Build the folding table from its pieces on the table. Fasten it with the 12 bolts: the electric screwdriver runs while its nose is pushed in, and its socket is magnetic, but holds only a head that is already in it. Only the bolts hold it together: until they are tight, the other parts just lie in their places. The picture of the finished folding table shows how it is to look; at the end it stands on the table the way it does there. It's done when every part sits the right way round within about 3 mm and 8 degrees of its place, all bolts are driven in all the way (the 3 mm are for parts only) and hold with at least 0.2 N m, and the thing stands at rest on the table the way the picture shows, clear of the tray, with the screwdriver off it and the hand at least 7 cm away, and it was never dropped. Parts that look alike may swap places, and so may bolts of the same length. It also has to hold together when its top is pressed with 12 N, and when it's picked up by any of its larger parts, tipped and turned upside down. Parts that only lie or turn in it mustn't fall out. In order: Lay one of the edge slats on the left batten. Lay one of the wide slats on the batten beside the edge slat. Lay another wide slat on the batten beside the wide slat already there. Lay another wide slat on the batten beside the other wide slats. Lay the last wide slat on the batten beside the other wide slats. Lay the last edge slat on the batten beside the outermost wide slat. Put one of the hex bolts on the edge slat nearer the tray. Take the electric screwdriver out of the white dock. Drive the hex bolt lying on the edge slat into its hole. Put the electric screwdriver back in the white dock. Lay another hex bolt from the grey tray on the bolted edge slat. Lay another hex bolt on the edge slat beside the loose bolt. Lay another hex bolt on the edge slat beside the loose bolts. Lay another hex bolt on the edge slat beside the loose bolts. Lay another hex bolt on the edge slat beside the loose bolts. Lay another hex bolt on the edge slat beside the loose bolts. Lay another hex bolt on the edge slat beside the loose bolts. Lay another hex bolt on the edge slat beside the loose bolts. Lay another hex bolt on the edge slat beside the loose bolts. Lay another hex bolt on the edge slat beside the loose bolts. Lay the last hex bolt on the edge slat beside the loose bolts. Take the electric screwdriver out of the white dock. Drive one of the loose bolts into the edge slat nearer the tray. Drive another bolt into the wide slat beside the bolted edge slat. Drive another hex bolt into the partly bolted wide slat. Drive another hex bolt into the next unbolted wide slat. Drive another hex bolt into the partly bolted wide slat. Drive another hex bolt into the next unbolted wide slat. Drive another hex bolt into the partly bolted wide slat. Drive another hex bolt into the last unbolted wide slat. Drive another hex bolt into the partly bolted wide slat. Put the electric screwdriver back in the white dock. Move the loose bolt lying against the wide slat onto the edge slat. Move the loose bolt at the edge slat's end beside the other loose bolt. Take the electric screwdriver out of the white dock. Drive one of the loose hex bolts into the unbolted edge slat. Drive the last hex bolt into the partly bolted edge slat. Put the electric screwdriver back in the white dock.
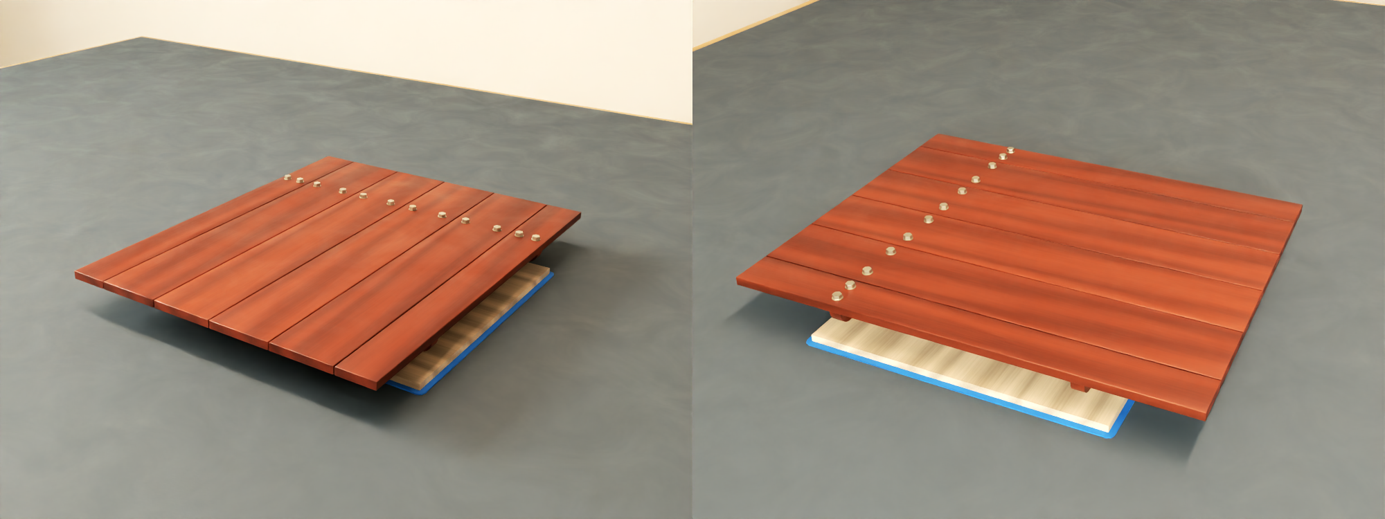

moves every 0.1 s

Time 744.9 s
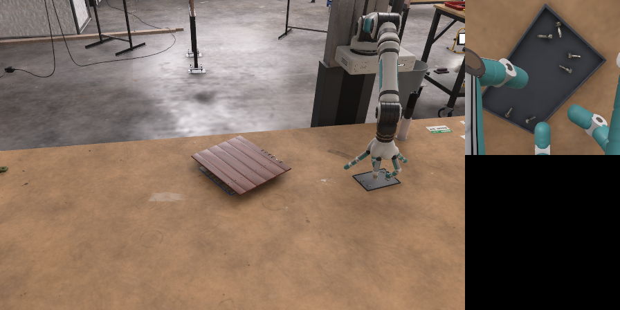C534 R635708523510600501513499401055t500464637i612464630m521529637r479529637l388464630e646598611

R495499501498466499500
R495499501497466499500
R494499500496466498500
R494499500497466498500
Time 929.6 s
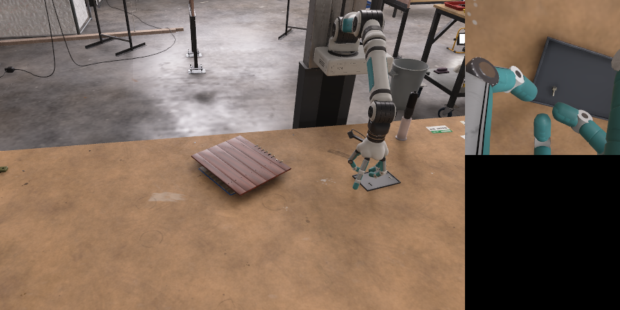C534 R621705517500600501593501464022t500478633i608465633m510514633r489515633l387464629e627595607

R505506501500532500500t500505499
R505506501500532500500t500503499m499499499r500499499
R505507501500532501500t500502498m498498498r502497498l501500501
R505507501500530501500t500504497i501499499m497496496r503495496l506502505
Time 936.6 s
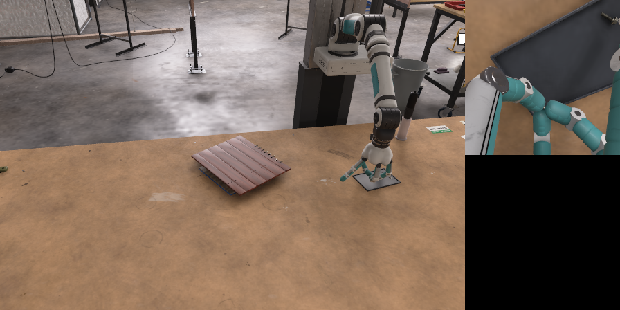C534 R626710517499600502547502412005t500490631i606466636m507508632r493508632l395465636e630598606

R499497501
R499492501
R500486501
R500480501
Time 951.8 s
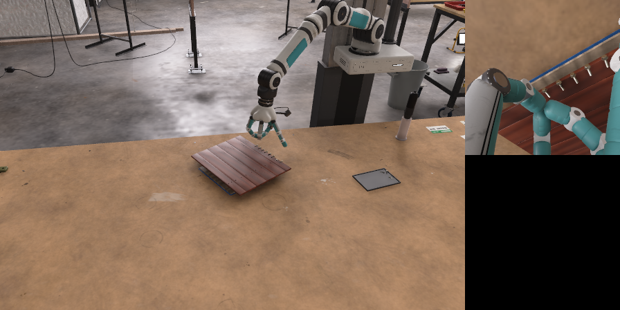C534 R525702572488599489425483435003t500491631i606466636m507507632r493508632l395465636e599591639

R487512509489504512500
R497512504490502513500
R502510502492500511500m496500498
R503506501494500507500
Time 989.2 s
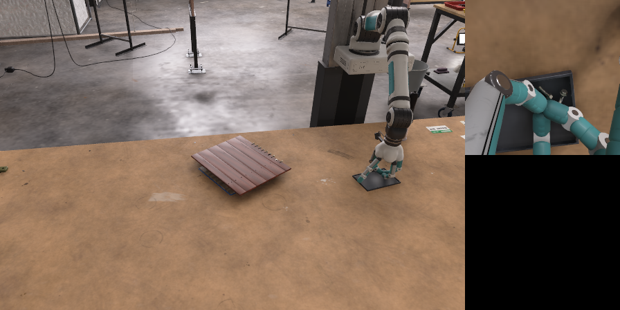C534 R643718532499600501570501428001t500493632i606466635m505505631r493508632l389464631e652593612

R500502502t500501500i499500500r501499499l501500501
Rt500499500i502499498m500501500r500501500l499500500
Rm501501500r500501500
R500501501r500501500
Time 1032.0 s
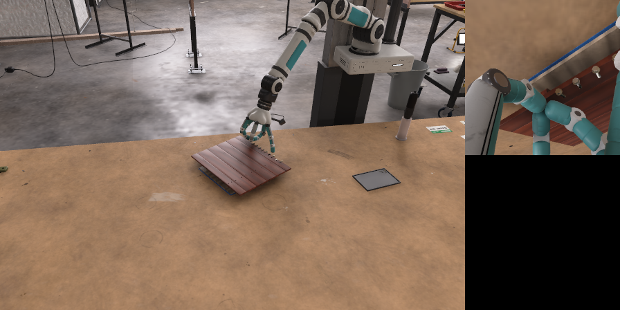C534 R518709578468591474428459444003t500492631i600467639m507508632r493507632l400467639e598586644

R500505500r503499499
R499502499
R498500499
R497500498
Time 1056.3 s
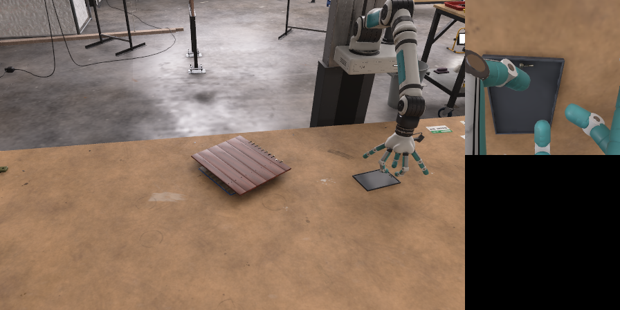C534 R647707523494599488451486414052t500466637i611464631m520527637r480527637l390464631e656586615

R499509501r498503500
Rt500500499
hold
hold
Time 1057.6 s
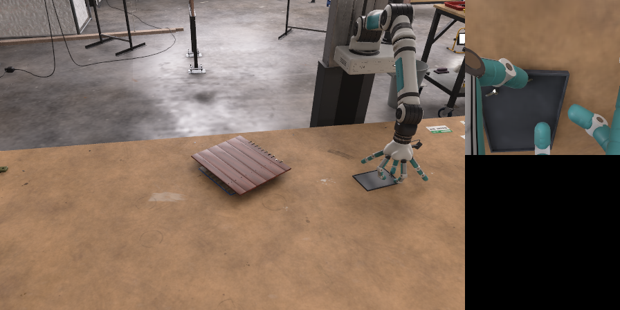C534 R648714523494599487450486414056t500464637i613463629m521529637r479529637l387463629e656591613

R499500501
hold
R498499502
R497499502
R497499501
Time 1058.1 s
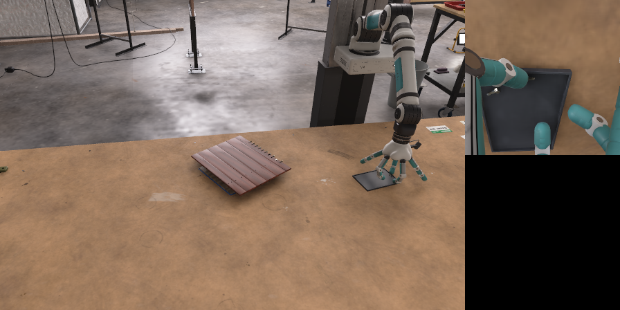C534 R647714523494599487450486414056t500464637i613463629m521529637r479529637l387463629e655591613

R497500501
R497501501
R496501500
R495501499
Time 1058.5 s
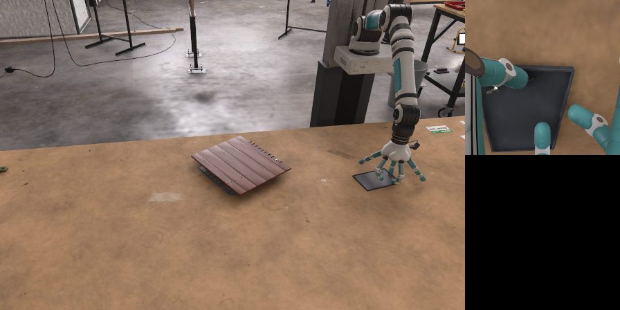C534 R646715523494599487450486414056t500464637i613463629m521529637r479529637l387463629e655591612

R494501498
R494500497
R494499496
R494499496
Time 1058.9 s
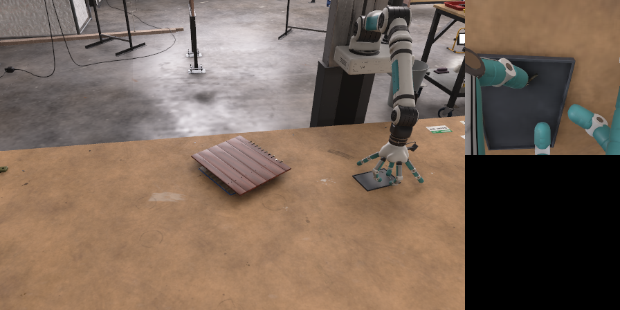C534 R643715521494599487450486414056t500464637i613463629m521529637r479529637l387463629e654593612

R494499496
R496499495
R497499495
R498497496
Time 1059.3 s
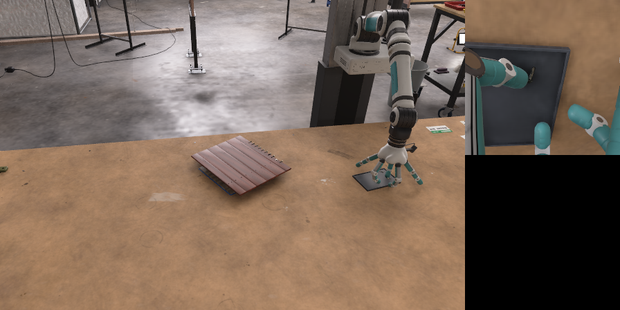C534 R642715519494599488450486414056t500464637i613463629m521529637r479529637l387463629e653595611

R499493499
R501487502t500499502m501502502r499501502
R506479507502500499500t500496505m503504506r497504506
R511473513504500498500t500494507m504506508r496505508
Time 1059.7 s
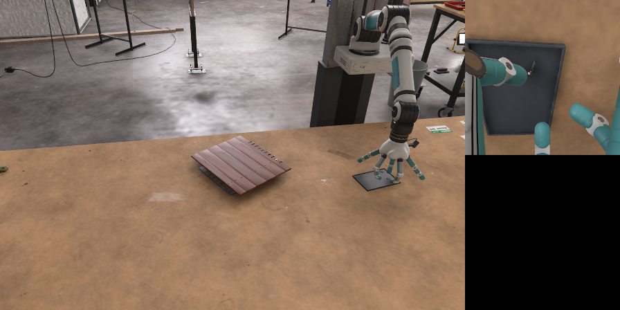C534 R643709520495599489450488414063t500461641i613463629m524532641r477532641l387463629e653592612

R518471520506500496500
R522472525507500496500
R519478521507500496500t500499501
R514486515505500497500
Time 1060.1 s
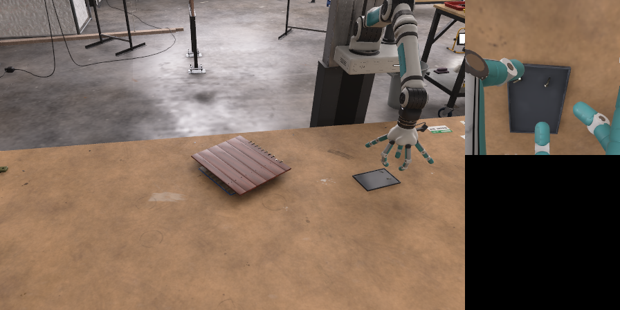C534 R651699529500600498450498413070t500457645i613463629m526535645r474535645l387463629e656582617

R507494508
R503497503
R500499501
hold
hold
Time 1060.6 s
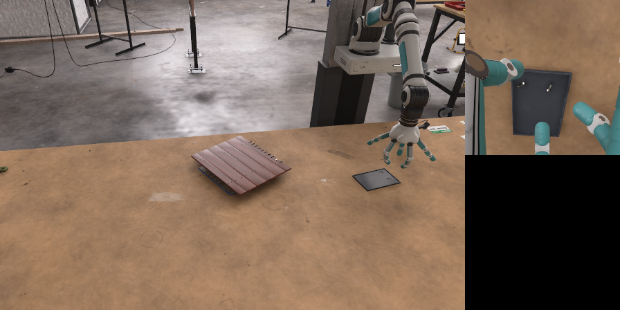C534 R653698530501600499450500413070t500457645i613463629m526535645r475535645l387463629e656581617

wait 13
Rm499499500
R499500501500497500500t500504495m497496495r502497495
R498501500500492500500t500506494m496495494r503496494
R497502499500484500500t500508491m495494491r505494491
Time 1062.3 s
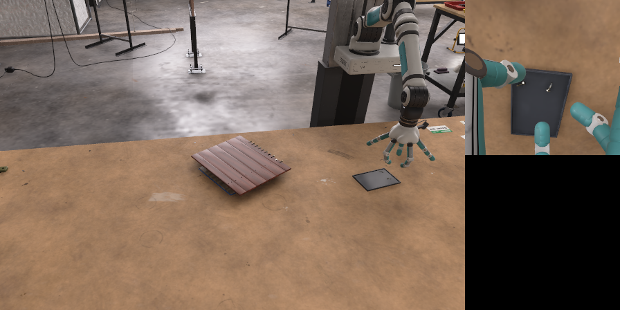C534 R652698530501600499455500411062t500461641i613463629m523531641r477532641l387463629e656581617

R497504498500476500500m497497494r503496494
R497505497500471500500t500506494m497496494r504495494
R497505497500469500500t500508496m496494496r504494496
R496505497500468500500t500507498m495492498r506492498
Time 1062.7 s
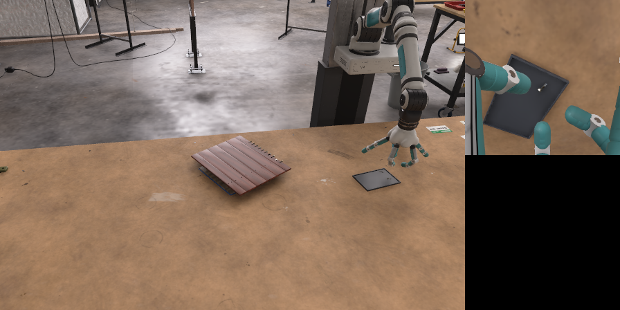C534 R651700529501600500493500400045t500470633i613463629m518525633r482525634l387463629e656584616

R495506497500467500500t500505499m494491499r506492499
R495506496500467500500t500504500m493491500r506491500
R496506496500467500500t500504500m497496499r503495499
R496506496500468500500t500505500m497496499r503495499
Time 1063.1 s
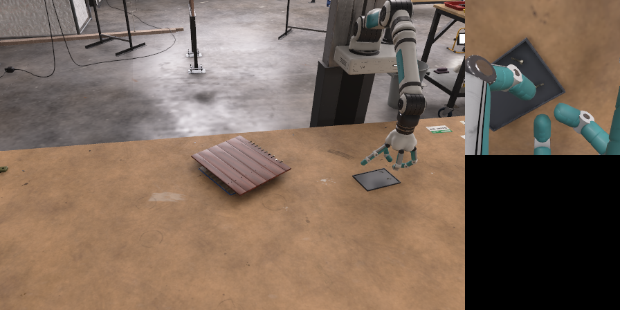C534 R650703527501600500541500409026t500476633i613463629m511516633r488516633l387463629e655588614

R496506496500468500500t500505500m498497500
R495506497500467500500t500504500r502498500
R495506497499467500500t500504500
R496506497499467500500t500503498i499501501m498497498r503497498l501501501
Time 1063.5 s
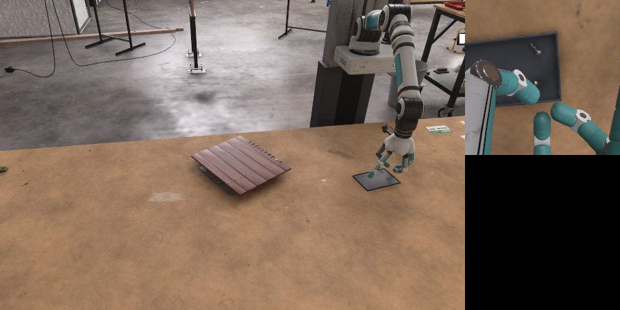C534 R648706525501600500579499438018t500482632i613463629m510513633r490513632l387463629e654591612

R496507497500468500500t500507495i496501504m496494495r505494495l506502505
R496506497500469500500t500501500i500500499m500501500r500500501l499500500
R496505497500470500500t500499502i501500499
R497504498500475500500m502503502
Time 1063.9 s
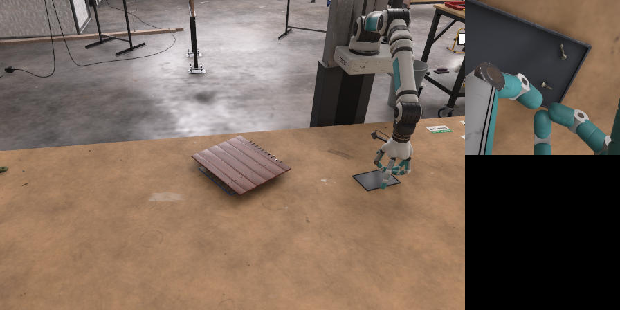C534 R646709523501600500598499480013t500485631i611464630m508512631r492511632l389464630e653595611

R498503499499481500500m501501501
R499501500499489500500r499501500
R500500501500496500500
hold
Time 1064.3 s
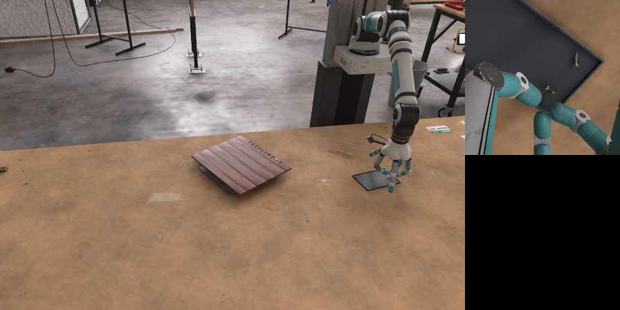C534 R646710523501600500600499499015t500484632i613464629m509513632r491513633l387464629e653596611

hold
hold
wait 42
R500500501
R500506503500498500500
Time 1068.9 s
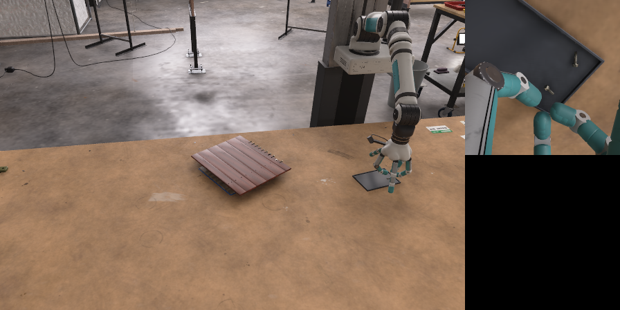C534 R646711523501600500600499499016t500484632i613464629m509513632r490513633l387464629e653596611

R500512505500496500500
R500513505
R500511503499498500500
R499509502
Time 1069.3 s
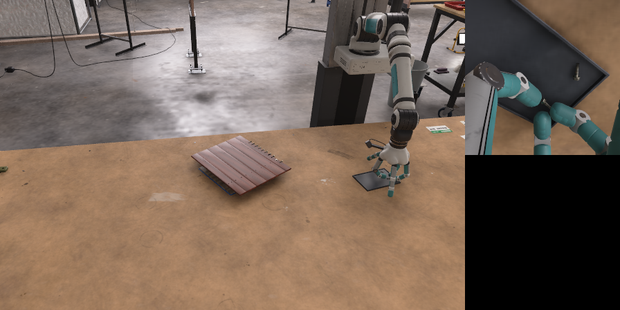C534 R646717524500600500600500503016t500484632i613464629m509513632r490513633l387464629e653598610

R499508502
R499504501
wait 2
Rt500500501
hold
Rt500502501m499499501r501498501
R500501501500500501500t500501499m499499499r501499499
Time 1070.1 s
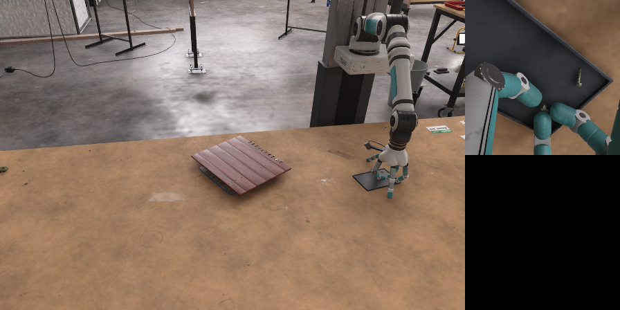C534 R645718524501600500600499503014t500485632i613464629m509512632r491512632l387464629e653599610

Rt500503498i496501503m498497498r502497498l504501503
R500500501500500501500t500505497i494502505m497496497r503496497l506502505
Ri494502505l506502505
R500500500500500501500i494502505l506502505
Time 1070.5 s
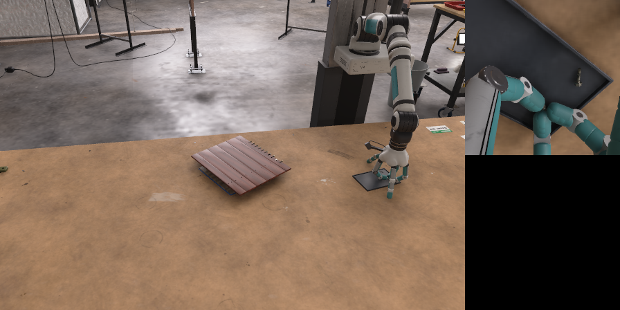C534 R646718524499600500600501503006t500490630i608465634m507509630r493509630l392465633e653600610

R500499501500500500500t500500501i494502505m499500501r501500501l506502505
Ri494502504l506502504
Ri494502504m499500500r501500500l506502504
Rt500501500m498499499r501499499
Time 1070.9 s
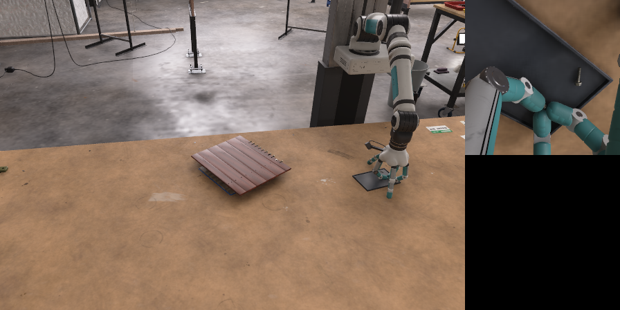C534 R646718524499600500600501503006t500490631i603467637m507509631r493509631l397467637e653599610

hold
hold
hold
R500501501l503501502
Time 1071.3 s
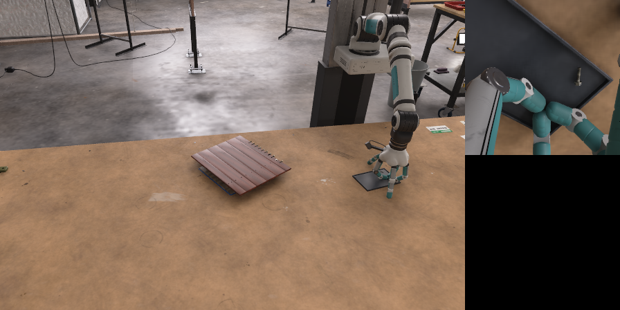C534 R646718524499600500600501503005t500491630i603467637m507509631r493508631l398467637e653599610

R500502500499500501500
Rr502499500
R500502501500500500500
hold
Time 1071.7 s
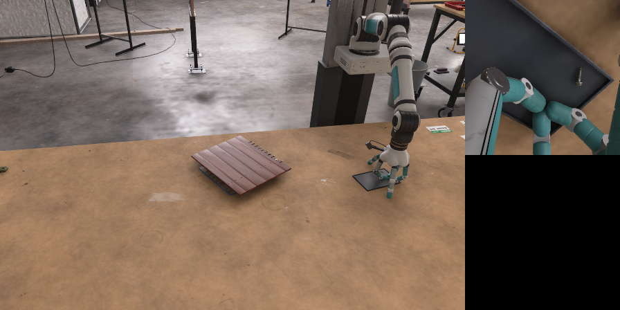C534 R646718524498600500600502503005t500491631i603467637m507508631r493508631l398467638e654600610

Rm498499499r502499499
hold
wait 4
R499501501
R499498501
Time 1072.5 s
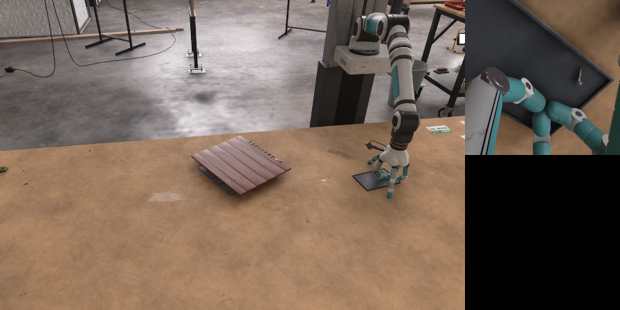C534 R646718524498600500600502503004t500490631i603467637m507508631r493508631l398467638e654600610

R499494501
R499489501t500501500
R499485501
R500483501
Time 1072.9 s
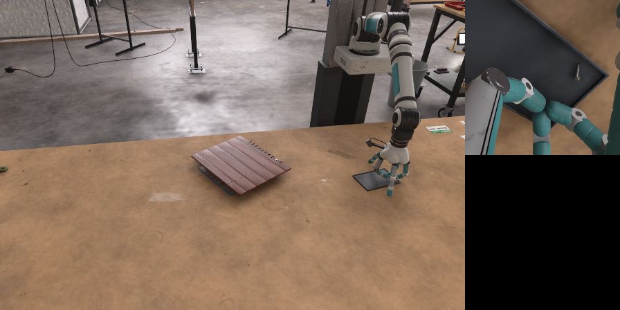C534 R645714524498600500600502503004t500491631i600468639m507508631r493508631l400468639e654597611

R500485502
R500491502
Rm497498499
hold
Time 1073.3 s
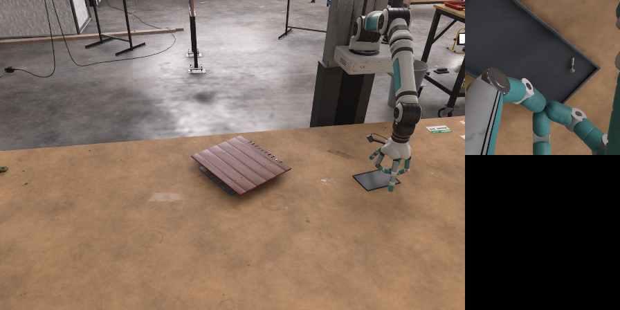C534 R645711524498600500600502503004t500491631i599468640m507508631r493508631l400468639e654594611

hold
hold
Rr503499499
hold
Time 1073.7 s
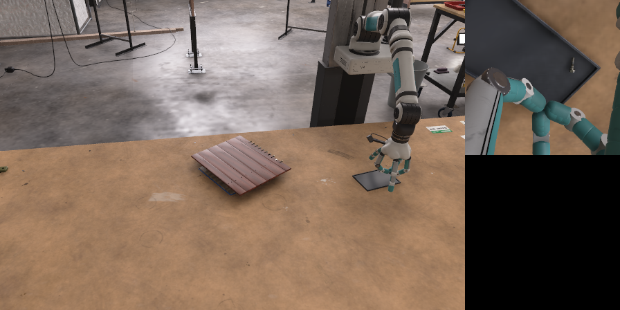C534 R645711524498600500600502503004t500491631i599468640m507508632r493507632l400468639e654594611

R500494500
R500487500
R494479503500503500500
R483475509499509500500
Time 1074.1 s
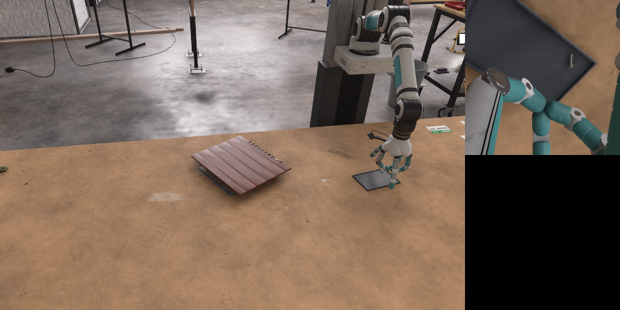C534 R645706525498600500600502501003t500491631i599468640m507508632r493507632l400468639e653591613

R470478515499516500500
R461487520499521500500
R455495521499524500500
R453499521499526501500
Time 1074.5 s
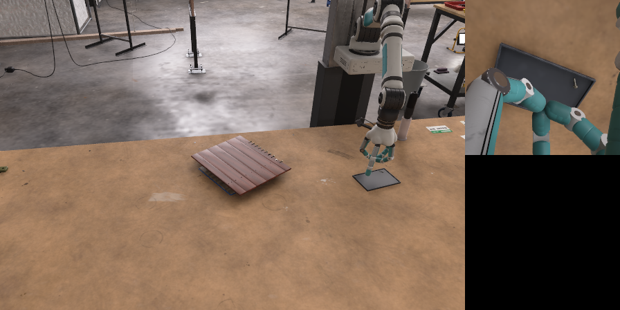C534 R629700532498600498596502473003t500491631i599468640m507508632r493507632l400468639e646582617

R453500521498526501500
R453499522498526501500
R453499523498526500500
R453500522498525500500
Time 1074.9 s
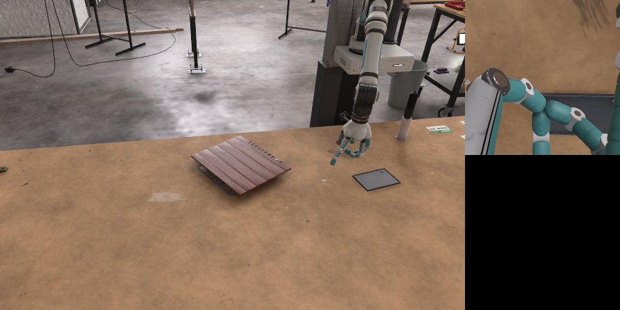C534 R609700540497600497579501438003t500491631i599468640m507507632r493507632l400468639e637579622

R453500521498525500500
R454500521499526500500
R454498521498526501500
R455498521498525501500r503500498
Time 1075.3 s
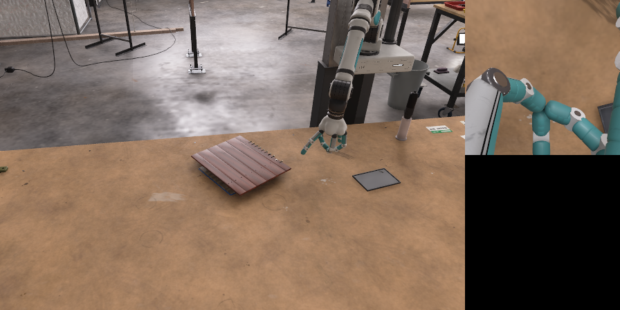C534 R589701549495600496550499413003t500491631i599468640m507507632r493507632l400468639e628578626

R454497522498525500500
R454499522498525500500m497499498
R453499522498526500500
R452500521498526500500
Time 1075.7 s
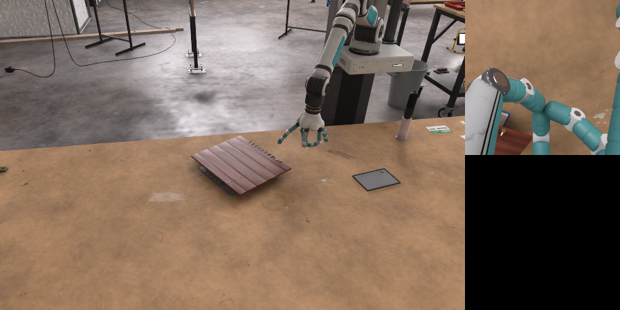C534 R569700558494600495514496401003t500491631i599468640m507508632r493507632l400468639e618579631

R453499522497525500500
R454499522497525500500
R455498522497526500500
R456500522497526500500
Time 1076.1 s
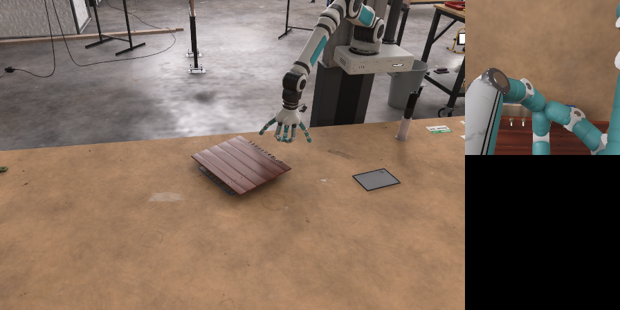C534 R549700566493600493476492403003t500491631i599468640m507508632r493507632l400468639e609582635

R456500523497525500500
R455499523497525500500
R455499523497525500500
R455499522497525500500
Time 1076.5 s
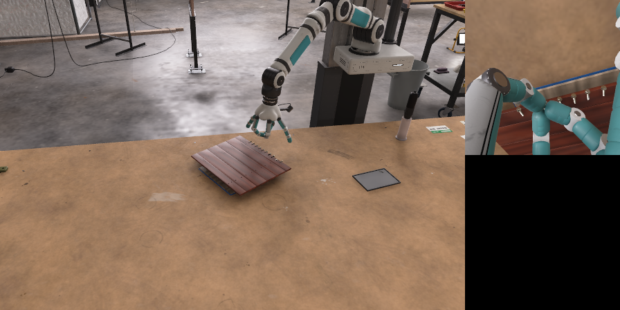C534 R529701576491599492442488419003t500491631i599468640m507508632r493507632l400468639e600588640

R460502519494523502500
R469507516491518507500
R481511511489511511500
R493512505489504513500
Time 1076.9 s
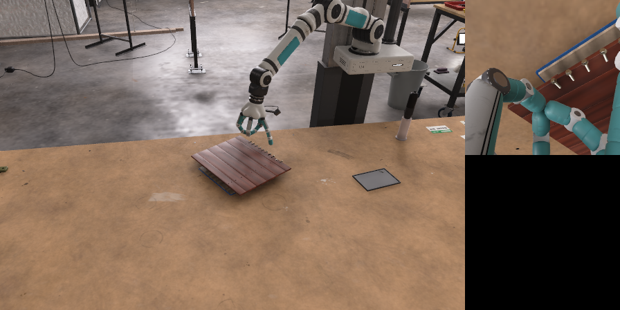C534 R515704582481597484424475439003t500491631i599468640m507508632r493507632l400468639e596589645

R500511502491500512500
R503509501493499509500
R502504501495500505500
hold
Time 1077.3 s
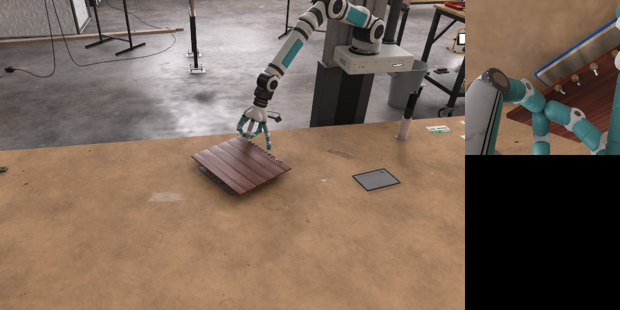C534 R514708582469591474428459443003t500491631i599468640m507508632r493507632l400468639e597585646

R501499501
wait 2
Rr504500499
hold
R501500501
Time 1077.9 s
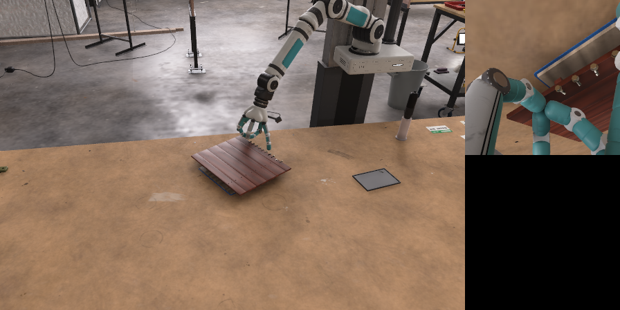C534 R514708582468591474428459444003t500491631i599468640m507508632r493507632l400468639e597585646

R501503501
R501505500
R500506499
R499504499500500501500
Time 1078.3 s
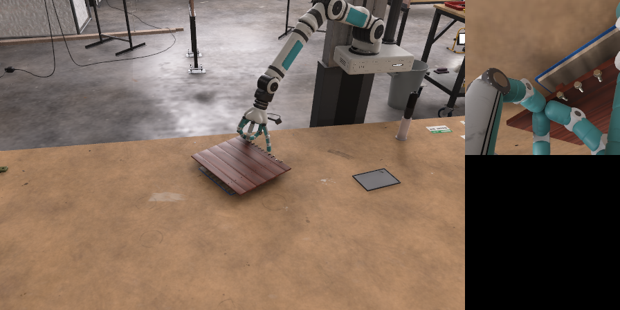C534 R514710582468591474428459444003t500491631i599468640m507508632r493507632l400468639e596587645

R498501499
R497501498
hold
Rt500501499m498501500r502501500
